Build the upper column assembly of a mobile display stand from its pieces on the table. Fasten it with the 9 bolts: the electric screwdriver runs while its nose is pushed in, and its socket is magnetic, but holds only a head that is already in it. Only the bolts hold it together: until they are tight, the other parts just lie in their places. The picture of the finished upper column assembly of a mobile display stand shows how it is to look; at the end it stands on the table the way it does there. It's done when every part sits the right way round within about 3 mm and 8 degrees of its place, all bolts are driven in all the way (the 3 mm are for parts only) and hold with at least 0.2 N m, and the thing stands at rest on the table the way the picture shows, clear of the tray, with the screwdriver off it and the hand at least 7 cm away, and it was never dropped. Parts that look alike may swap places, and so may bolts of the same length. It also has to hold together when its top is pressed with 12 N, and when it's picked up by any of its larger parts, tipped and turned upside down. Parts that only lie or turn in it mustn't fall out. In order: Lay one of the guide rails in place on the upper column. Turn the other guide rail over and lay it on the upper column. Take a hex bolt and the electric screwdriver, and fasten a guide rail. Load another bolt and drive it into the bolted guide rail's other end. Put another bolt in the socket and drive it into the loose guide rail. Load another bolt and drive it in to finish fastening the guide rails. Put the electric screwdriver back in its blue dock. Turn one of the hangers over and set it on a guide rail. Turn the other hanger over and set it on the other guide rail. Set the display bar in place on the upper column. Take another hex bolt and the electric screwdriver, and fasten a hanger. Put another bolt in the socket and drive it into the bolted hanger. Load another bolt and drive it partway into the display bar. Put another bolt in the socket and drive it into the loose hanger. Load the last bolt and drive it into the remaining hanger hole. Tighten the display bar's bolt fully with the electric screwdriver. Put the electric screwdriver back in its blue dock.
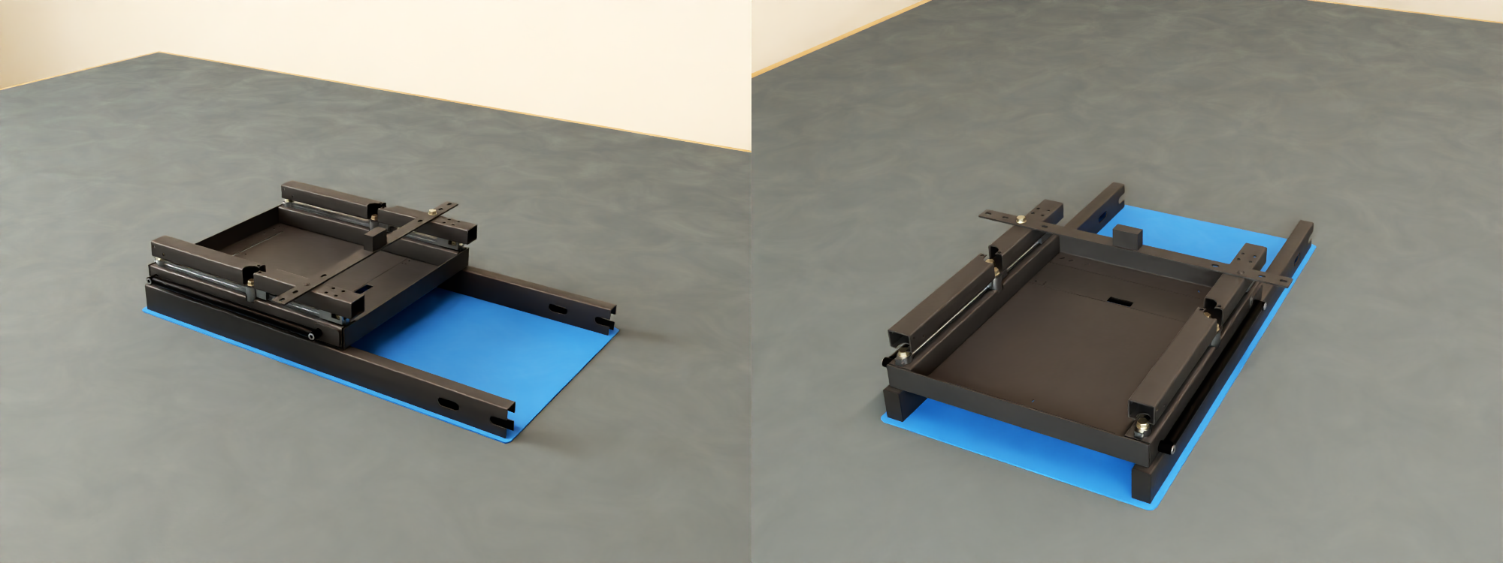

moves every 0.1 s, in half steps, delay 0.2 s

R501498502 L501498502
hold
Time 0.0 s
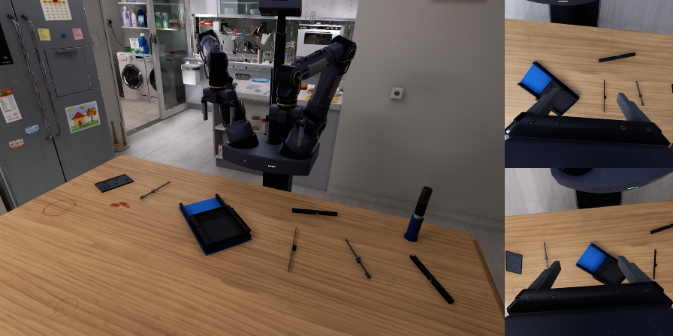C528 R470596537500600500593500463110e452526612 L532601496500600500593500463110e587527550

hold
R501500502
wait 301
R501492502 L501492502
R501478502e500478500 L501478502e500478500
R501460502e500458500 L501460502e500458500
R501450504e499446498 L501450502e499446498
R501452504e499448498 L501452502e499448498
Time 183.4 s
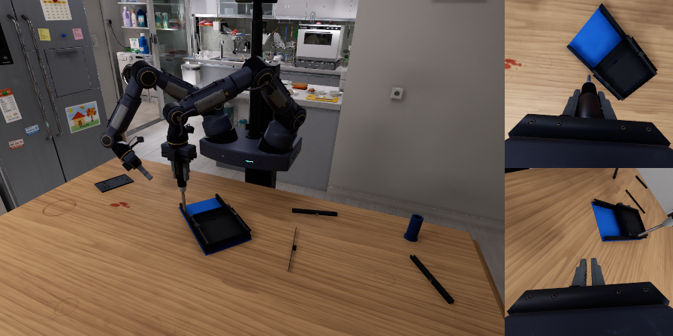C528 R392659527566572478536444426008e395552554 L442629474500600501593500463032e508542508

R409512554483454550500
R407510553489450549500
R407510553494448547500
R405510553498444546500
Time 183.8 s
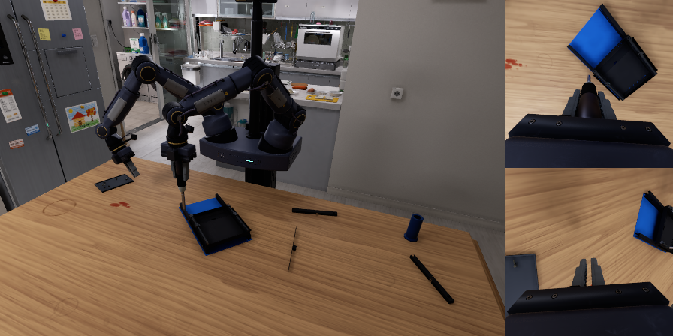C528 R372662538543589486575456451008e395548558 L442629474500600501593500463032e508542509

R407510553502444543500
R412510551503446541500e496504501
R422514546502450539500
R439520535500462531500
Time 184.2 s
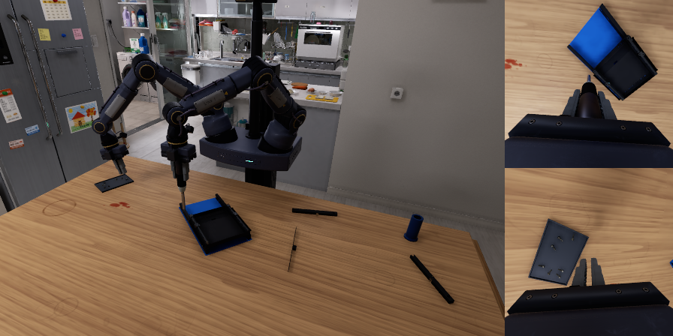C528 R352665549516599497598483486008e394548560 L442629474500600501593500463032e508542509

R461530525500474521500
R480534516501486512500
R495526505
R500516500
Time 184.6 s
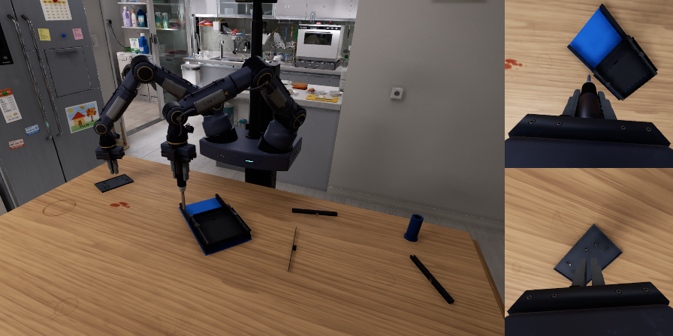C528 R342671555501600500600499507008e391551562 L442629474500600501593500463032e508542509

hold
hold
hold
hold
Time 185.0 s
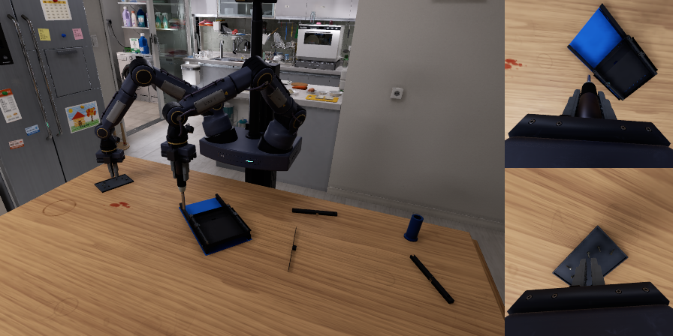C528 R342673554500600500600500507008e390552561 L442629474500600501593500463032e508542509

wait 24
L504496501
L511498501
L519502503
L526504503
L530506504
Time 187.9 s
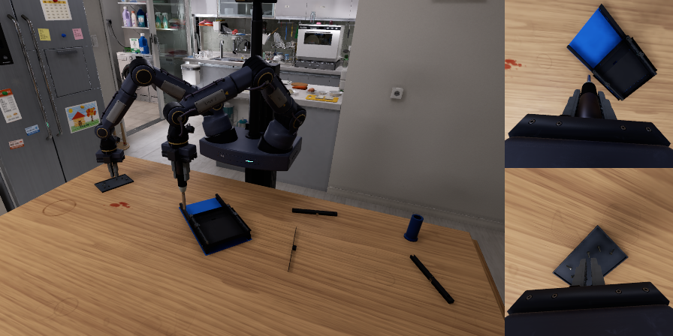C528 R342673554500600500600500507008e390552561 L443629475500600501593500462032e509542508

L525510501
R502498501 L515516502
R502498501 L507514502
L502508501
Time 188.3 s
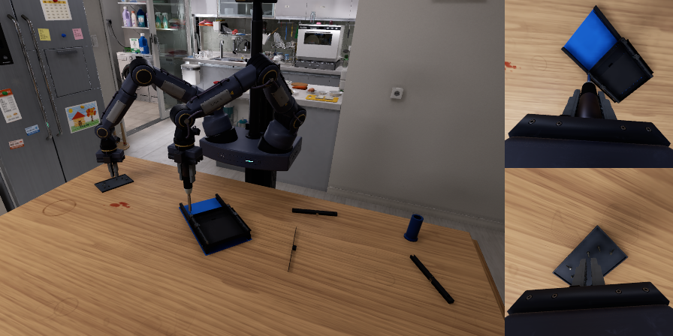C528 R342673554500600500600500507008e390552561 L448631475500600501593501463032e512540508

L502504501
hold
L504500501
hold
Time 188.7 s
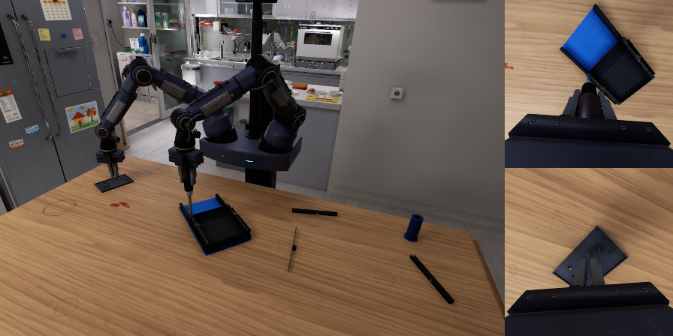C528 R342673554500600500600500507008e390552561 L448634475500600501593500463032e511541508

L502500501
hold
hold
L502498501
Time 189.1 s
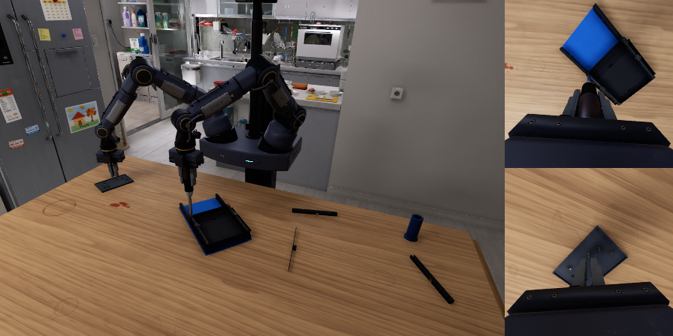C528 R342673554500600500600500507008e390552561 L448634475500600501593501463032e511541508

hold
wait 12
L504498501
L504500501
hold
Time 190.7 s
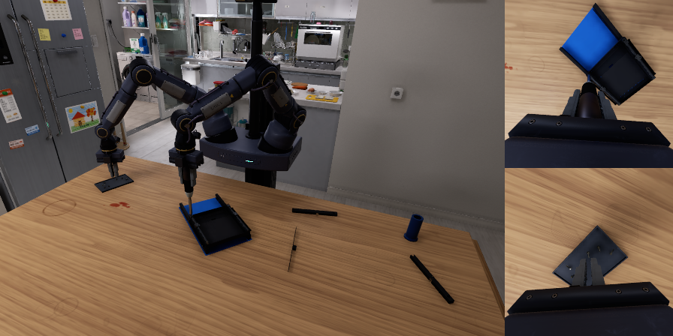C528 R342673554500600500600500507008e390552561 L448634475500600501593500463032e511541507

L502500501499500498500
L502500501
L502500501
L502500501
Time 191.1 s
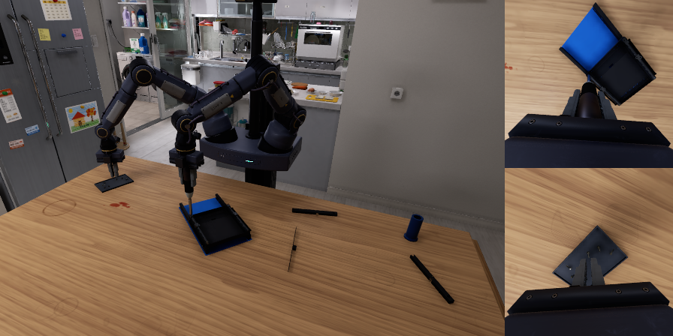C528 R342673554500600500600500507008e390552561 L448635475500600501593500462032e511541507

L504500501
hold
L504502501
hold
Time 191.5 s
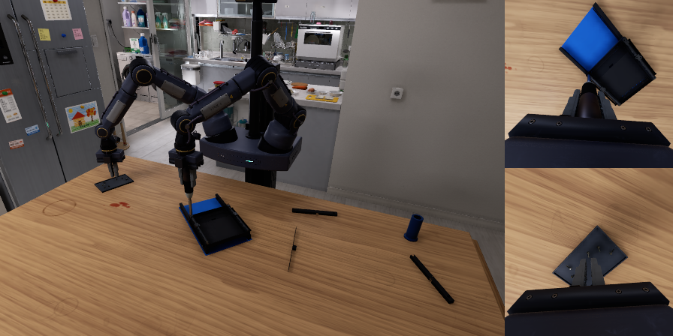C528 R342673554500600500600500507008e390552561 L448635475500600501593500463032e511542507

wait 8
L505504503
L505506503
hold
hold
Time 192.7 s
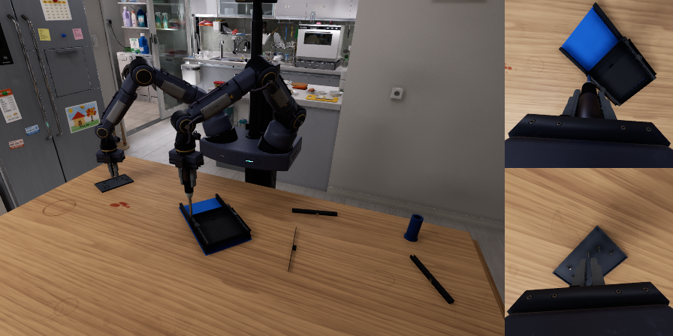C528 R342673554500600500600500507008e390552561 L448636475500600501593500463032e511542507

L504506501
hold
hold
L505506503
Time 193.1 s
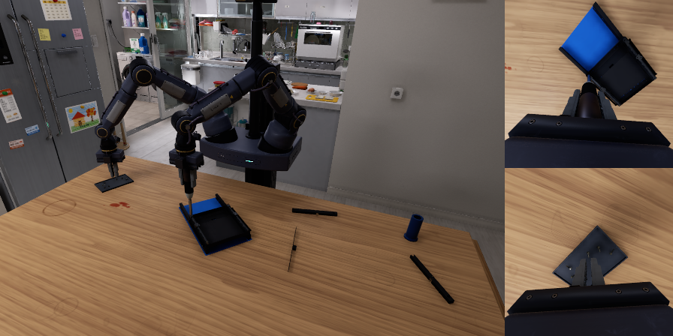C528 R342673554500600500600500507008e390552561 L448636475500600501593500462032e511542507

hold
L504506501
L504506501
hold
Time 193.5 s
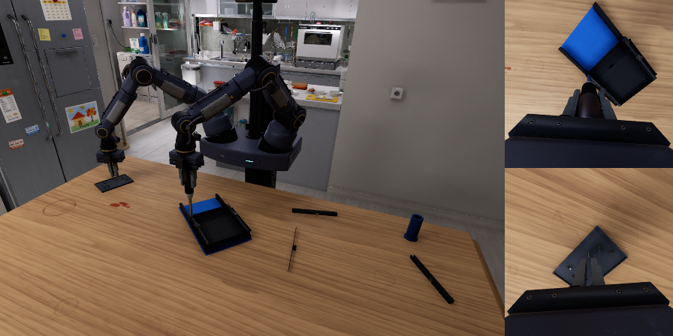C528 R342673554500600500600500507008e390552561 L448636475500600500593500463032e511542507

hold
hold
hold
hold
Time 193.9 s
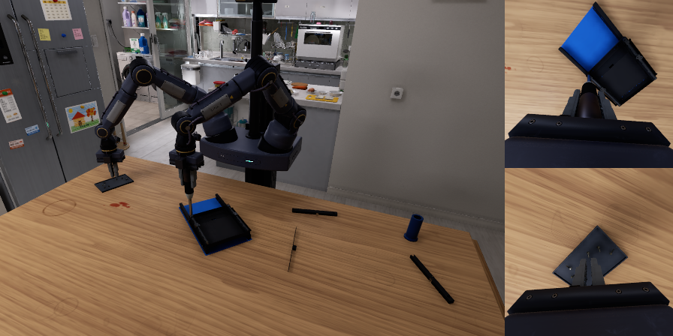C528 R342673554500600500600500507008e390552561 L448636475500600501593500463032e511542507

hold
Le485498512
L504506501
hold
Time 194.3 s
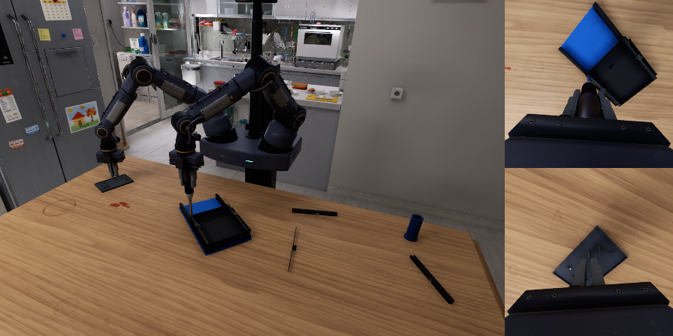C528 R342673554500600500600500507008e390552561 L448636475500600501593501463032e510541508

hold
hold
L505506503
hold
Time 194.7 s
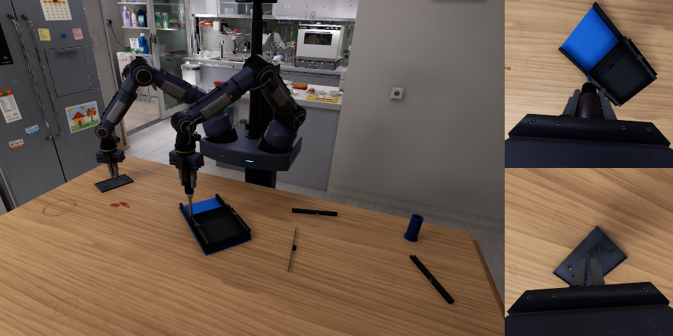C528 R342673554500600500600500507008e390552561 L448636475500600501593500463032e509541509

hold
L504506501
hold
hold
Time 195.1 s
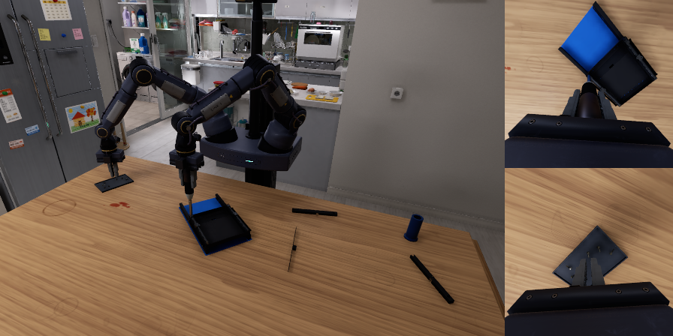C528 R342673554500600500600500507008e390552561 L448636475500600500593500462032e509541509

hold
hold
L504506501
hold
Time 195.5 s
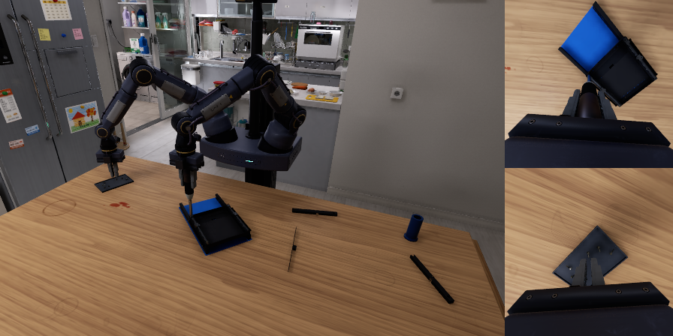C528 R342673554500600500600500507008e390552561 L448637475500600501593500462032e509541509

hold
L505506503
hold
hold
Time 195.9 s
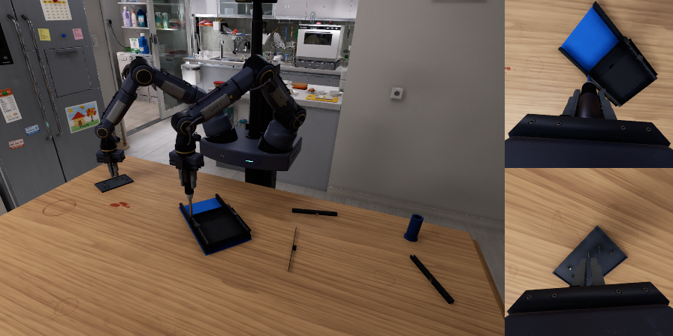C528 R342673555500600500600500507008e390552561 L448637475500600501593500463032e509541509

L504506501
hold
hold
hold
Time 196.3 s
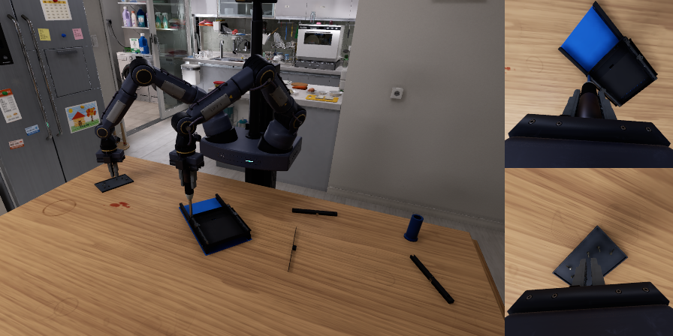C528 R342673555500600500600500507008e390552561 L448637475500600500593500462032e509541509

hold
L504508501
hold
hold
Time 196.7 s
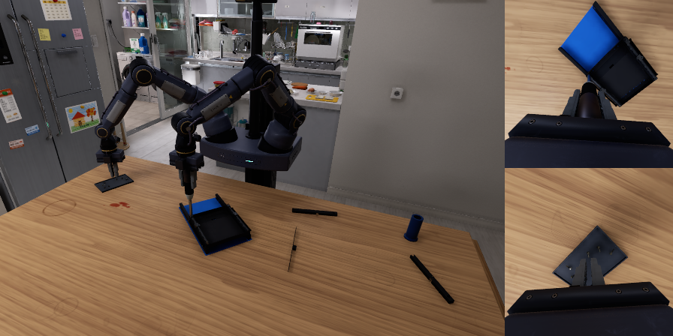C528 R342673554500600500600500507008e390552561 L448637475500600501593500462032e509541509

hold
hold
hold
hold
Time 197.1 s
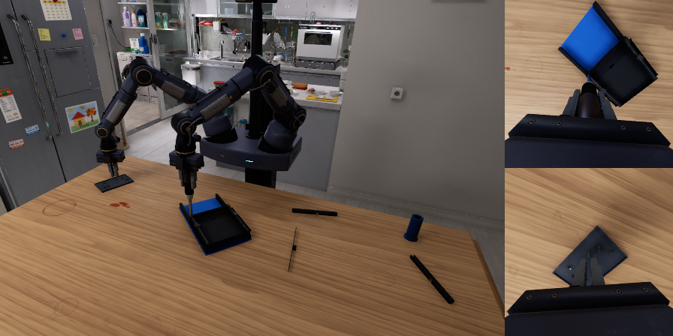C528 R342673554500600500600500507008e390552561 L448637475500600501593500463032e509541509

L505506503
hold
hold
hold
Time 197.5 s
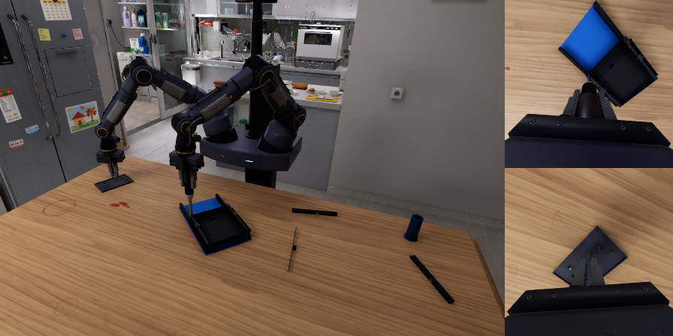C528 R342673555500600500600500507008e390552561 L448637475500600501593500463032e509541509

L504508501
hold
hold
hold
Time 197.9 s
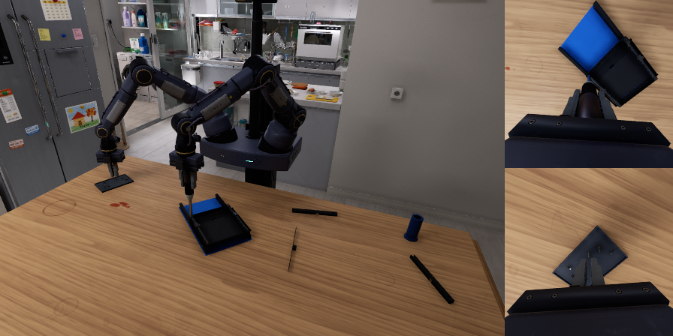C528 R342673555500600500600500507008e390552561 L448637475500600500593500463032e509541509

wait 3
R502502499
R502508499
R502516499
R502520499
R502522501
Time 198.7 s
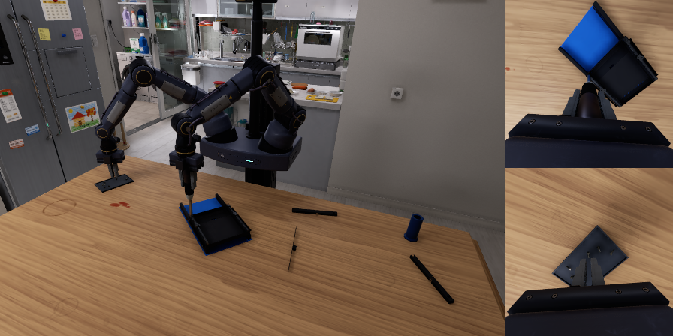C528 R342674554500600500600500507008e390553561 L448637475500600501593500463032e509542509

R502518501
R502512499
R502506499
hold
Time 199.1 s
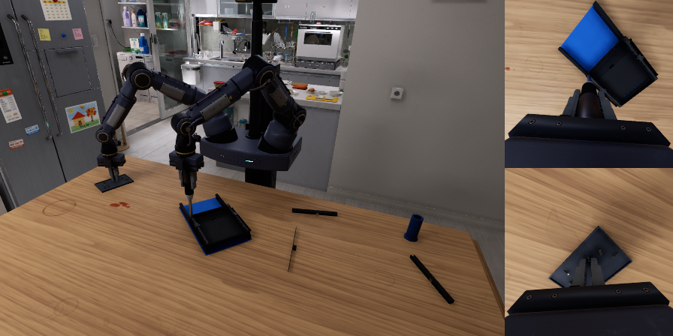C528 R342679554500600500600500507008e388557560 L448637475500600501593500463032e509542509

R502500501500500500492
hold
hold
hold
hold
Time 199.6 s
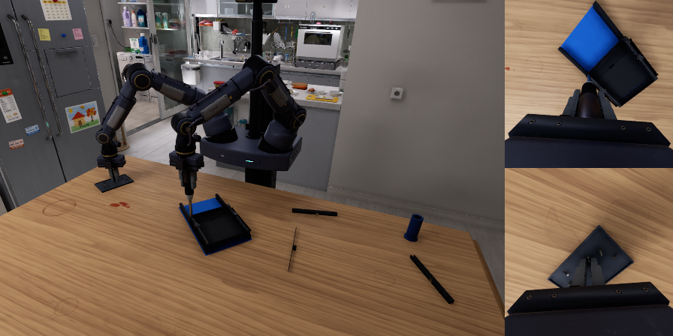C528 R342679554500600500600500507008e388557560 L448637475500600501593500463032e509542509

R502500501
hold
hold
hold
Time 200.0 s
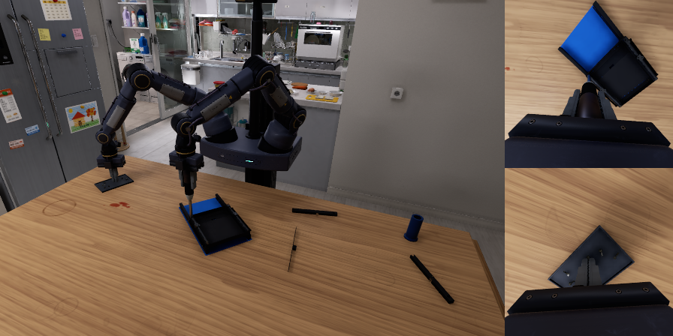C528 R342679554500600500600500507001e388557560 L448637475500600501593500463032e509542509

hold
hold
hold
hold
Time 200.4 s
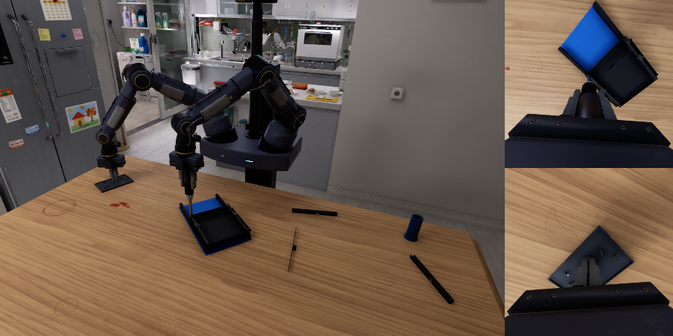C528 R342679554500600500600500507002e388557560 L448637475500600501593500463032e509542509

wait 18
R502498501500500500509
R502488501
R504476501
R511460495499504498500
R524454489500512492500
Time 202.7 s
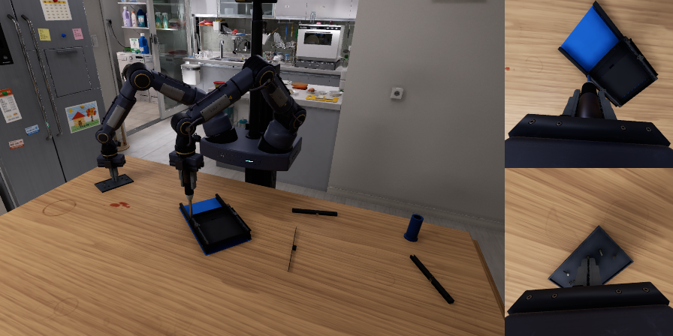C528 R342678554500600500600500507002e388557560 L448637475500600501593500463032e509542509

R547456477499524482509e523478487
R570466466498536471500
R588478457499546465500
R597484453498552461500
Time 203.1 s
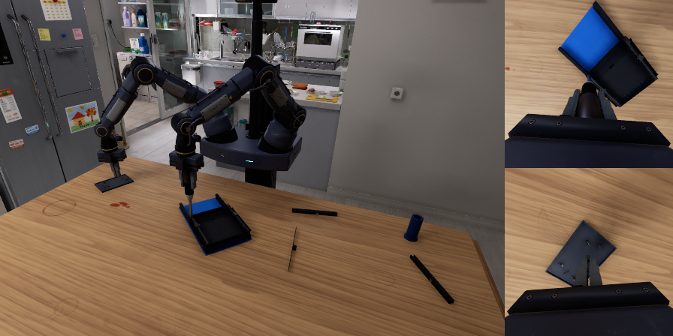C528 R349670551509600499599491495002e392551560 L448637475500600501593500463032e509542509

R604484447499554459500
R603484445500552456500e507502488
R605484444504550455500
R604482447508548454500
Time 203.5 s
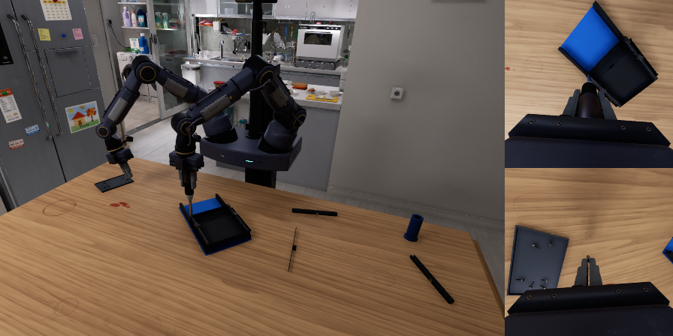C528 R368666541534594490585465461002e395549558 L448637475500600501593500463032e509542509

R600482450514546455500
R602482447518544452500
R599482446518542452500e505522474
R597480446520540451500
